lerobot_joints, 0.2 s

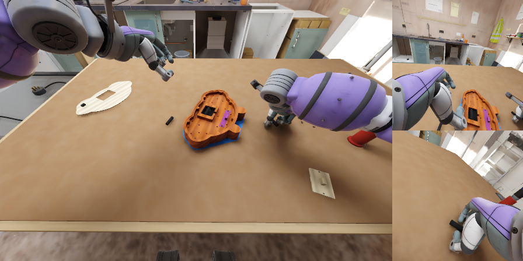R joints 110 51 -84 101 46 -104 117, 564 -306 757, 0 0 -100, 36 -93 0, 13, tips 17 28 106, 18 67 108, 6 44 75, -10 40 66. L joints 133 57 -83 122 67 -52 94, 551 59 982, 10 -66 -75, -99 -8 -6, 31, tips 15 -15 108, 16 -79 108, 6 -43 74, -10 -40 66. Torso joints 268. Base. Head 0 50. Camera 204 0 1146, 64 0 -77, 0 -100 0
{"right_j1.pos": 110.3, "right_j2.pos": 50.5, "right_j3.pos": -84.0, "right_j4.pos": 100.7, "right_j5.pos": 46.3, "right_j6.pos": -103.6, "right_j7.pos": 116.5, "right_grip.pos": 13, "right_thumb_x.pos": 17.1, "right_thumb_y.pos": 27.6, "right_thumb_z.pos": 106.2, "right_index_x.pos": 17.8, "right_index_y.pos": 66.6, "right_index_z.pos": 108.1, "right_middle_x.pos": 5.8, "right_middle_y.pos": 43.6, "right_middle_z.pos": 74.5, "right_ring_x.pos": -9.7, "right_ring_y.pos": 40.1, "right_ring_z.pos": 66.3, "left_j1.pos": 132.7, "left_j2.pos": 56.8, "left_j3.pos": -82.8, "left_j4.pos": 122.0, "left_j5.pos": 67.2, "left_j6.pos": -52.1, "left_j7.pos": 93.6, "left_grip.pos": 32, "left_thumb_x.pos": 15.4, "left_thumb_y.pos": -15.3, "left_thumb_z.pos": 107.9, "left_index_x.pos": 15.8, "left_index_y.pos": -78.9, "left_index_z.pos": 108.4, "left_middle_x.pos": 6.3, "left_middle_y.pos": -43.3, "left_middle_z.pos": 74.1, "left_ring_x.pos": -9.7, "left_ring_y.pos": -40.1, "left_ring_z.pos": 65.8, "t1.pos": 268.4, "forward.pos": 0.0, "left.pos": 0.0, "turn_left.pos": 0.0, "pan.pos": 0.0, "tilt.pos": 49.9}

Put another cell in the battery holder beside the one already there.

{"right_j1.pos": 110.3, "right_j2.pos": 50.5, "right_j3.pos": -84.0, "right_j4.pos": 100.7, "right_j5.pos": 46.3, "right_j6.pos": -103.6, "right_j7.pos": 116.5, "right_grip.pos": 7, "right_thumb_x.pos": 17.1, "right_thumb_y.pos": 32.1, "right_thumb_z.pos": 106.2, "right_index_x.pos": 17.8, "right_index_y.pos": 61.6, "right_index_z.pos": 108.1, "right_middle_x.pos": 5.7, "right_middle_y.pos": 43.7, "right_middle_z.pos": 74.7, "right_ring_x.pos": -9.7, "right_ring_y.pos": 40.1, "right_ring_z.pos": 66.4, "left_j1.pos": 132.7, "left_j2.pos": 56.8, "left_j3.pos": -82.8, "left_j4.pos": 122.0, "left_j5.pos": 67.2, "left_j6.pos": -52.1, "left_j7.pos": 93.6, "left_grip.pos": 32, "left_thumb_x.pos": 14.9, "left_thumb_y.pos": -15.9, "left_thumb_z.pos": 108.3, "left_index_x.pos": 15.5, "left_index_y.pos": -79.2, "left_index_z.pos": 108.5, "left_middle_x.pos": 6.3, "left_middle_y.pos": -43.4, "left_middle_z.pos": 73.6, "left_ring_x.pos": -9.8, "left_ring_y.pos": -39.8, "left_ring_z.pos": 65.3, "t1.pos": 268.4, "forward.pos": 0.0, "left.pos": -0.2, "turn_left.pos": 0.0, "pan.pos": 0.0, "tilt.pos": 49.9}
